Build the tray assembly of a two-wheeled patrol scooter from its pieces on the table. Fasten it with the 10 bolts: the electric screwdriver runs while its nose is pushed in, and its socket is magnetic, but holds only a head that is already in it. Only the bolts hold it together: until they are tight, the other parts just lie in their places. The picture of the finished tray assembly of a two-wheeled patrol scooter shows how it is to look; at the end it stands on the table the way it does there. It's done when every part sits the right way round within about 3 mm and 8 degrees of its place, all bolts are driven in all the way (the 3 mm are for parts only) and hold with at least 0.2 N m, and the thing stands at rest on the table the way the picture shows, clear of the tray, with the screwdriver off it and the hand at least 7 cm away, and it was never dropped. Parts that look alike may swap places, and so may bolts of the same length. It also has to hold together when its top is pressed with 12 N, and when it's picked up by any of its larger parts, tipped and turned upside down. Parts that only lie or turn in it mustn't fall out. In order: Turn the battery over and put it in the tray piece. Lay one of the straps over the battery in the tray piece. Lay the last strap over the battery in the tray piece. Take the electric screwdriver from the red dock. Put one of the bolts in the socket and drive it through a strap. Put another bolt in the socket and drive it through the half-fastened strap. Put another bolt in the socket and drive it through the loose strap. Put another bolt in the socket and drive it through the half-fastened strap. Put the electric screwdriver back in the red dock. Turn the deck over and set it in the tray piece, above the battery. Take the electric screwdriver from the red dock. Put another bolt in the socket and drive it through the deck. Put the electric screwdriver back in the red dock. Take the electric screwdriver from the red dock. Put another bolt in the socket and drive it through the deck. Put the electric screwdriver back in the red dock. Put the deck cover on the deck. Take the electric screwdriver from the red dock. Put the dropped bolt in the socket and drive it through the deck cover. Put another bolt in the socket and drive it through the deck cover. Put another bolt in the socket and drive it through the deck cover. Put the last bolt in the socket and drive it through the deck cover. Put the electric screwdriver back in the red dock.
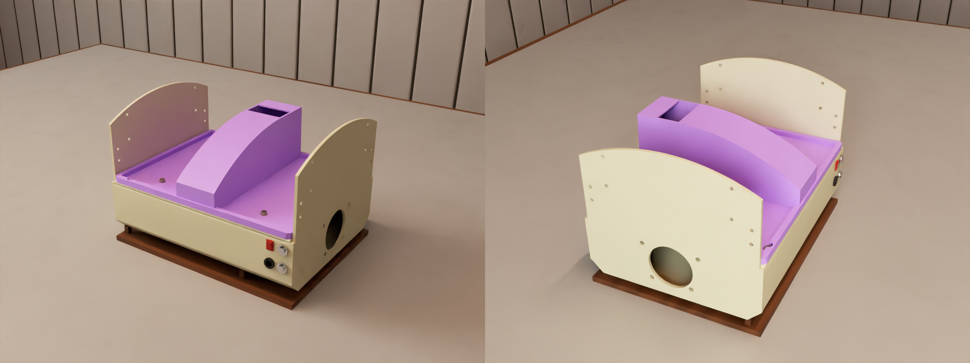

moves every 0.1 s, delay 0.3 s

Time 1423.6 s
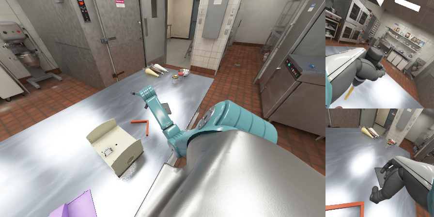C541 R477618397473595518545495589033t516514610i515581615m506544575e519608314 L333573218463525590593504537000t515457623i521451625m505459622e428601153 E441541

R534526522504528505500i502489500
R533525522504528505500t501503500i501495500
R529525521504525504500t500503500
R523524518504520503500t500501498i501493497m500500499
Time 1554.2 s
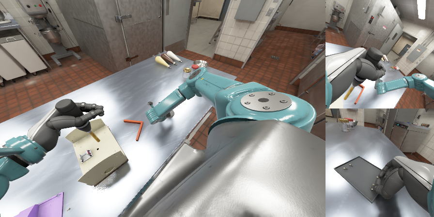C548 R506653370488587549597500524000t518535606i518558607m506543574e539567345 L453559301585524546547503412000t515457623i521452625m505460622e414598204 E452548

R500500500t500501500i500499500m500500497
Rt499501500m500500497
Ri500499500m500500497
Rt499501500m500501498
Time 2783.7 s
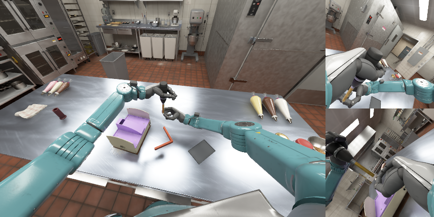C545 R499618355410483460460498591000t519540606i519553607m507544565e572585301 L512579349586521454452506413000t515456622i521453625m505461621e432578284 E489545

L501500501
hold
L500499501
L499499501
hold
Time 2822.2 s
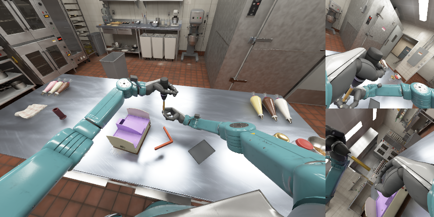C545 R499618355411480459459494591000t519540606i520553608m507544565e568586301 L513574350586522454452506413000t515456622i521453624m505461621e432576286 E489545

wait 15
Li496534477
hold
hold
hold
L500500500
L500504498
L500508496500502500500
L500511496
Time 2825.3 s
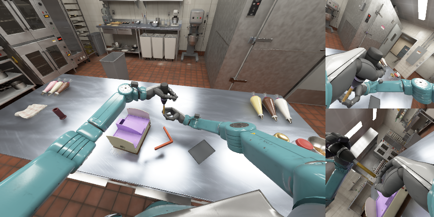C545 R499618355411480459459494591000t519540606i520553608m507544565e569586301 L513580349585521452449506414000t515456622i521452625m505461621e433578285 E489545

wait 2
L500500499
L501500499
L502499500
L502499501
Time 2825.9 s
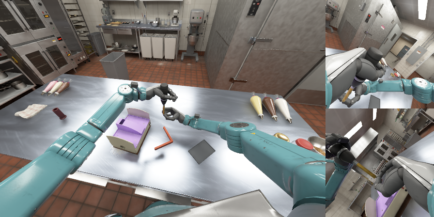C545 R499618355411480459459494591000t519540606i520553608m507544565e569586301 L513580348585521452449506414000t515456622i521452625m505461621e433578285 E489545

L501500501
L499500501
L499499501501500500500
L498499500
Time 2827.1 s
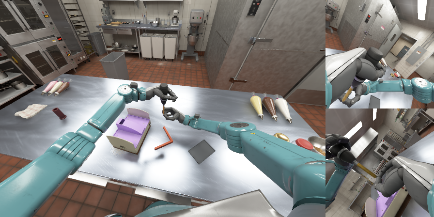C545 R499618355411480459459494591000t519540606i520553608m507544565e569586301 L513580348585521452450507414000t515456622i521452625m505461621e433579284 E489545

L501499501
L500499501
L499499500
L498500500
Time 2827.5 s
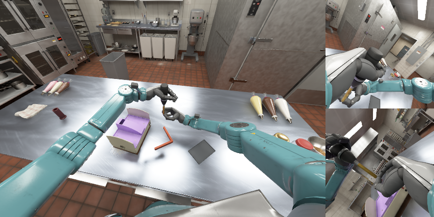C545 R499618355411480459459494591000t519540606i520553608m507544565e569586301 L513581348585521452449506414000t515456622i521452625m505461621e433579285 E489545

L498500499
hold
L500500499
L501500499
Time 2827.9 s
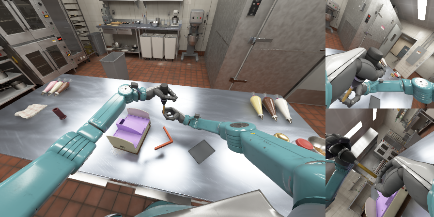C545 R499618355411480459459494591000t519540606i520553608m507544565e569586301 L513581348585521452449506414000t515456622i521452625m505461621e433578285 E489545

L501500500
hold
L500499501
L501496501
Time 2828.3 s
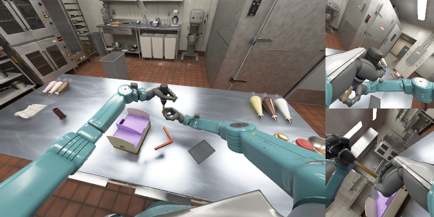C545 R499618355411480459459494591000t519540606i520553608m507544565e569586301 L513581348585521452449507414000t515456622i521452625m505461621e433579284 E489545

L501493500
L500491500
L500491500
Rt499503499 L501491501
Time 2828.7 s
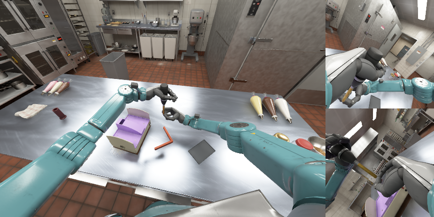C545 R499617355411480459459494591000t519540606i520553608m507544565e569586301 L513580348585521452449506414000t515456622i521452625m505461621e433578285 E489545

L502490502
L500501499
Ri500498499
hold
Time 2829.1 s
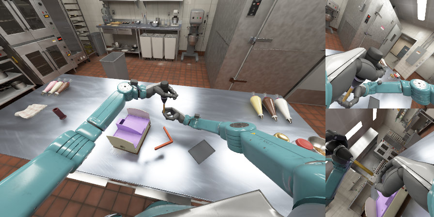C545 R499618355411480459459494591000t519541606i520551607m507544565e569586301 L514577348585521452450506414000t515456622i521452625m505461621e433577285 E489545

hold
hold
hold
hold
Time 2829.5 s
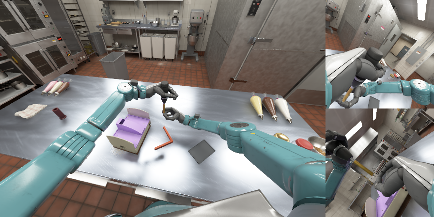C545 R499618355411480459459494591000t519541606i520551607m507544565e569586301 L514577348585521452450506414000t515456622i521453625m505461621e433578285 E489545

hold
hold
hold
hold
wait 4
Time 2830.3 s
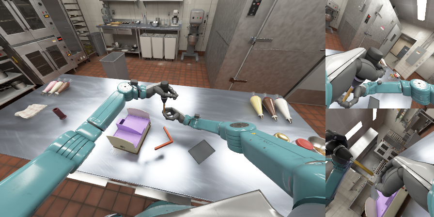C545 R499618355411480459459494591000t518542606i520551607m507544565e569586301 L514577348585521452449506414000t515456622i521453625m505461621e433578285 E489545

hold
hold
hold
hold
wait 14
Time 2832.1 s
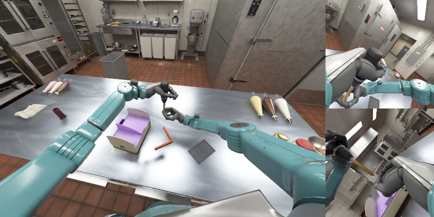C545 R499618355411480459459494591000t518542606i520551607m507544565e569586301 L514577348585521452449506414000t515456622i521453625m505461621e433578285 E489545

hold
hold
hold
hold
hold
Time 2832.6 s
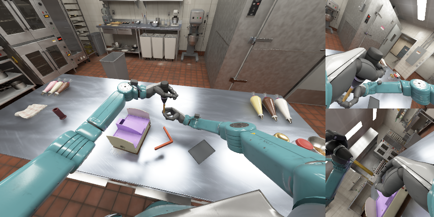C545 R499618355411480459459494591000t518542606i520551607m507544565e569586301 L514577348585521452449506414000t515456622i521453625m505461621e433578285 E489545

hold
hold
hold
hold
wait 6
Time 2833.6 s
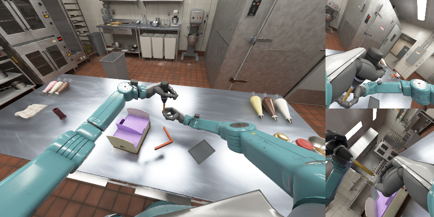C545 R499618355411480459459494591000t518542606i520551607m507544565e569586301 L514577348585521452449506414000t515456622i521453625m505461621e433578285 E489545

hold
hold
hold
hold
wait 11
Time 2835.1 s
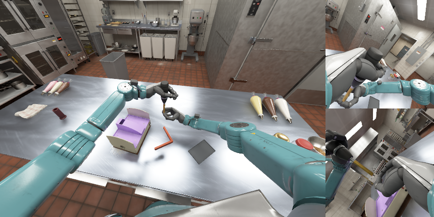C545 R499618355411480459459494591000t518542606i520551607m507544565e569586301 L514577348585521452449506414000t515456622i521453625m505461621e433578285 E489545

hold
hold
hold
hold
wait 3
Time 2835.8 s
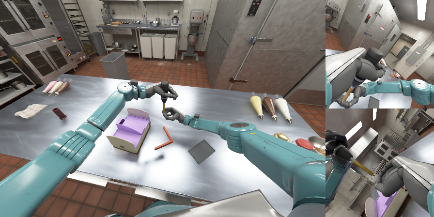C545 R499618355411480459459494591000t518542606i520551607m507544565e569586301 L514577348585521452449506414000t515456622i521453625m505461621e433578285 E489545

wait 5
R501500500 L499500500
R509502499t500501499i500499500m500500501 L490501499500498501500
R519505499t499497500i499504501m500499505 L479503497500496501500
R517505499t499494500i499507501m500498506 L482503496
Rt499493501i499507501m500500507e498497503 L492501498
R501500500
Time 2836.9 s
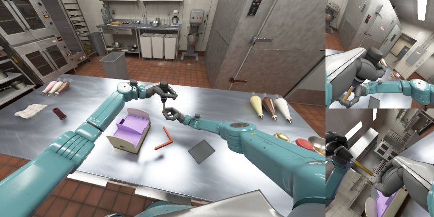C545 R500618354411480459459494591000t518541606i520551607m507544565e569586301 L512578348585521453450506413000t515456622i521453625m505461621e431578284 E489545

Rt500498500m500500502e496494505
Ri500501500m500500502
Re496494505
hold
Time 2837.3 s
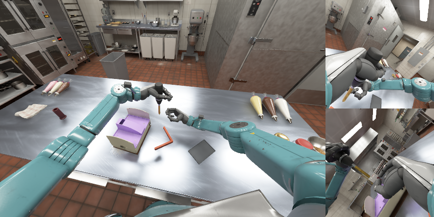C545 R505619354411480459459494591001t517535607i518559608m507544572e569586301 L507579347587521455453506412000t515456622i521453625m505461621e427581282 E489545

R504497500502501497500t500494502i499505500e510484509 L488502499500498500500
R509493499503501492500t499489501i498511500 L468507498500494500500
R511486500505502485500t499485500i498515499 L455509497501492501500
R507479499508503480500t498484503i498517504 L454508496501492501500
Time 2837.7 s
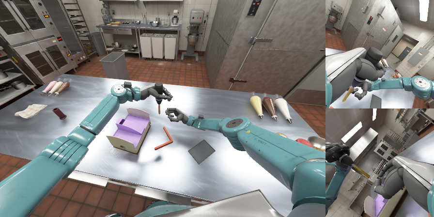C545 R505619355411480459459494591002t517534606i518560608m507543574e568584303 L507579347587521455452506412000t515456622i521453625m505461621e427581282 E489545

R507476498509504476500t497484511i498517513 L455507495500493500500
R512480499509504473500t499485515i499514516 L453508495500493500500e469506478
R518486501510504471500t500482513i500515511 L449508495500492500500
R522491502509504471500t503481506i501512504 L447508494500492501500
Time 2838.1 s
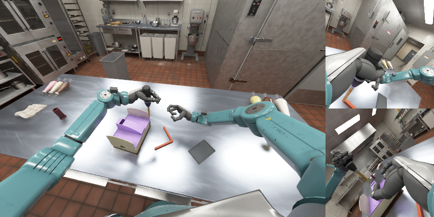C545 R508614354408501462462495592025t516519608i516575609m507543574e584567308 L491582347591522464462507408000t515456622i521453625m505461621e415586275 E489545

R524493503509504471500t502485501i501512500 L448508494500492501500
R526495503509504470500t499492498i500509498 L449505493500492500500
R524496502508504472500i500505499 L453504493500492500500
R519497502506503477500 L464505495500494501500
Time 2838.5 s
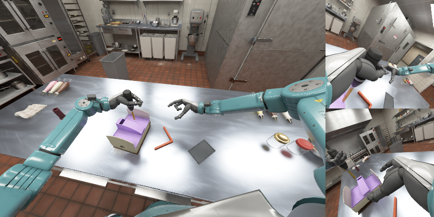C545 R515610355414543471466497594059t516496625i515597625m507543574e599545305 L470586345594521475473506404000t515456622i521453625m505461621e403589264 E489545

R514499502505502482500t500499500 L475506497500496501500
R511500504505502484500 L480506498500496500500
R512501503505503482500e500490498 L483513498500496500500e495501491
R515505501505503476500e505501496 L488527498
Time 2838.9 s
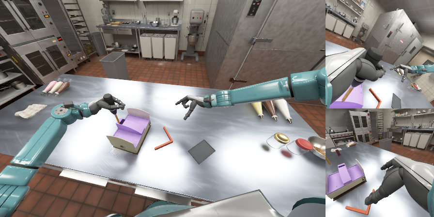C545 R526609356437575482471499596071t515489623i515605624m507543574e604530302 L451588343597521486484506401000t515456622i521453625m505461621e394590255 E489545

R516511499505504472500e505511499 L495538499e509509498
R515516500506504471500e499517504 L500540501
R512515502506504475500e493516508 L502534501e515505503
R510515500504503481500e492516508 L501529499
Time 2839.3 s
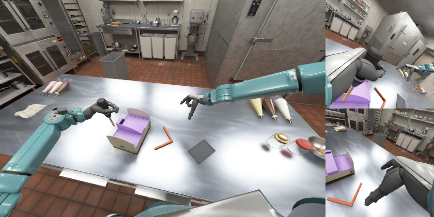C544 R532610358460591491475499597072t515488623i515606624m507543574e604526300 L443594342597521491489506401000t515456622i521453625m505461621e393591251 E489545

R506506502503502488500 L499514500
R504506499501501494500 L500510499
Re500503500
R500500500
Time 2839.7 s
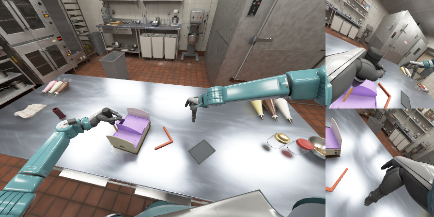C545 R539616358495600499480500598072t515488623i515606624m507543574e602533302 L443609343597520491489507401000t515456622i521453625m505461621e398595252 E489545

hold
hold
hold
hold
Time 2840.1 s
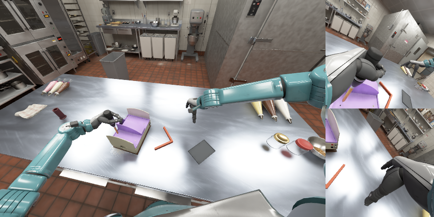C545 R540618359500600500481500598072t515488623i515606624m507543574e602535303 L443612343597521491489506401000t515456622i521453625m505461621e400595253 E489545

E502501
E518505
E546513
E572520
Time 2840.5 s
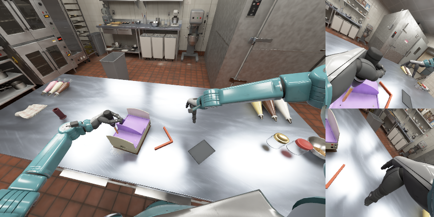C545 R540618359500600500481500598072t515488623i515606624m507543574e602535303 L443612343597521491489506401000t515456622i521453625m505461621e399595253 E489545

E581522
E567518
hold
hold
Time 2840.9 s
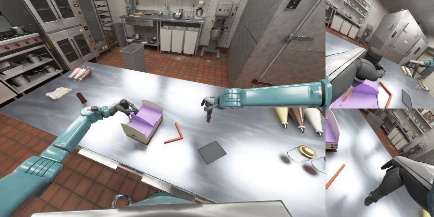C548 R565617348500600500501500600072t515488623i515606624m507543574e614534282 L467611352593521471469506405000t515456622i521453625m505461621e406594273 E501548

hold
hold
hold
hold
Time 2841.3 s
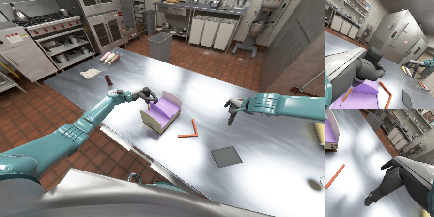C551 R586616335500600500520500598072t515488623i515606624m507543574e622533260 L490610357587521455453506412000t515456622i521453625m505461621e415593290 E511551

hold
hold
hold
hold
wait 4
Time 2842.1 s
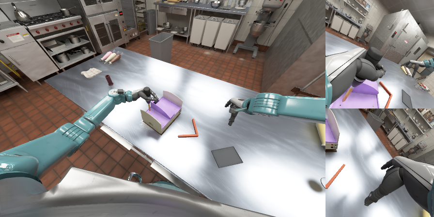C551 R586616334500600500520500598072t515488623i515606624m507543574e622533260 L490610357586521454452506412000t515456622i521453625m505461621e415593290 E511551

hold
hold
hold
hold
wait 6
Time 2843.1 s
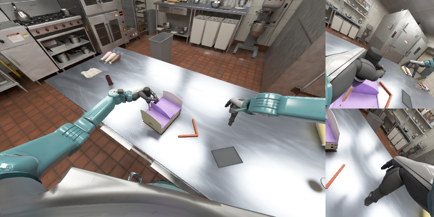C551 R586616334500600500520500598072t515488623i515606624m507543574e622533260 L490610357586521454452506412000t515456622i521453625m505461621e416593290 E511551

hold
hold
hold
hold
hold
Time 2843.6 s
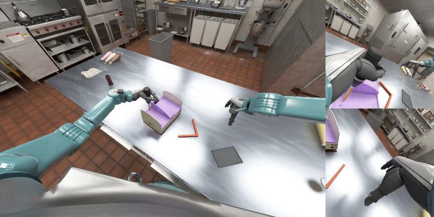C551 R586616334500600500520500598072t515488623i515606624m507543574e622533260 L490610357586521454452506412000t515456622i521453625m505461621e415593290 E511551

hold
hold
hold
hold
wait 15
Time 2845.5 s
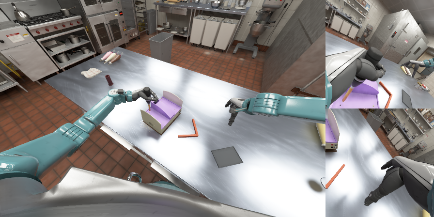C551 R586616334500600500520500598072t515488623i515606624m507543574e622533260 L490610357586521454452506412000t515456622i521453624m505461621e415593290 E511551

hold
hold
hold
hold
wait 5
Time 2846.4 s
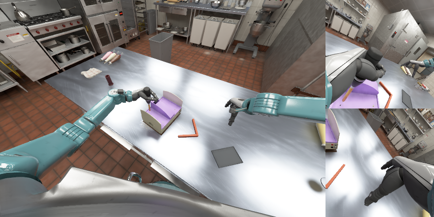C551 R586616334500600500520500598072t515488623i515606624m507543574e622533260 L490610357586521454452506412000t515456622i521453624m505461621e415593290 E511551

hold
hold
hold
hold
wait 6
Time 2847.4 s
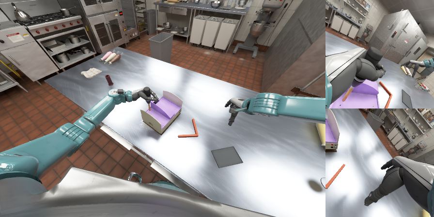C551 R586616334500600500520500598072t515488623i515606624m507543574e622533260 L490610357586521454452506412000t515456622i521453624m505461621e415593290 E511551

hold
hold
hold
hold
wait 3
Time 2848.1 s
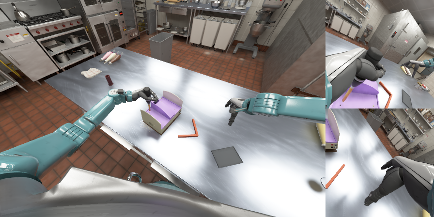C551 R586616334500600500520500598072t515488623i515606624m507543574e622533260 L490610357586521454452506412000t515456622i521453624m505461621e415593290 E511551

hold
hold
hold
hold
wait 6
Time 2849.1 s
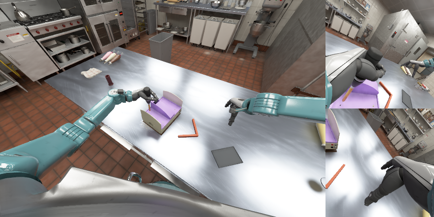C551 R586616334500600500520500598072t515488623i515606624m507543574e622533260 L490610357586521454452506412000t515456622i521453624m505461621e415593290 E511551

hold
hold
hold
hold
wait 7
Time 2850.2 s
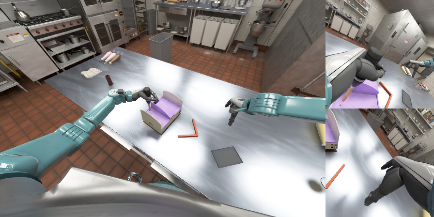C551 R586616334500600500520500598072t515488623i515606624m507543574e622533260 L490610357586521454452506412000t515456622i521453624m505461621e415593290 E511551

hold
hold
hold
hold
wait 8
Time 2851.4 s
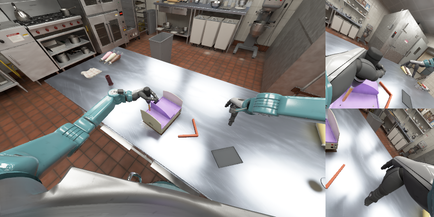C551 R586616334500600500520500598072t515488623i515606624m507543574e622533260 L490610357586521454452506412000t515456622i521453624m505461621e415593290 E511551

hold
hold
hold
hold
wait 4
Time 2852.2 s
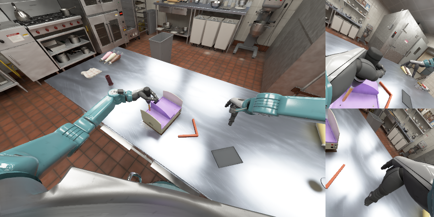C551 R586616334500600500520500598072t515488623i515606624m507543574e622533260 L490610357586521454452506412000t515456622i521453624m505461621e415593290 E511551

L498501499
L497502498500500501500
L496503498
L498503499
L499503500
L499501500
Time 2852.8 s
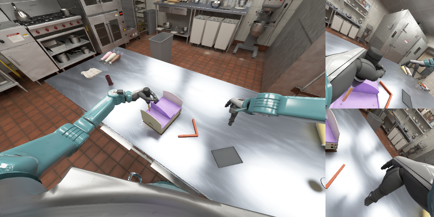C551 R586616334500600500520500598072t515488623i515606624m507543574e622533260 L490611356586521454452506412000t515456622i521453624m505461621e415593290 E511551

L499500500
L499501500
hold
L501500500
